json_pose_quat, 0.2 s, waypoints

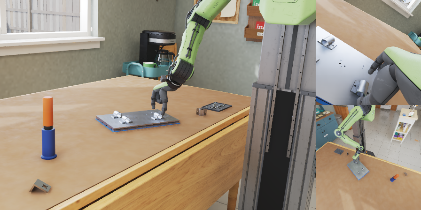R 72 -474 57, 2 -10 -99, -43 -90 8, 38, tips 15 10 124, 15 83 125, 6 44 74, -10 40 66. Base. Camera 1350 335 466, -82 -52 -25, -55 84 5
{"arm": {"position": [0.072, -0.474, 0.057], "rotation": [0.047, 0.974, -0.221, 0.020], "gripper": 0.038, "thumb": [0.015, 0.010, 0.124], "index": [0.015, 0.083, 0.125], "middle": [0.006, 0.044, 0.074], "ring": [-0.010, 0.040, 0.066]}, "base": [0.000, 0.000, 0.000]}

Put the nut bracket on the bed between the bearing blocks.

{"arm": {"position": [0.124, -0.487, 0.071], "rotation": [0.056, 0.989, -0.134, -0.009], "gripper": 0.030, "thumb": [0.015, 0.016, 0.124], "index": [0.015, 0.077, 0.125], "middle": [0.006, 0.044, 0.073], "ring": [-0.010, 0.041, 0.065]}, "base": [-0.001, 0.000, 0.000]}
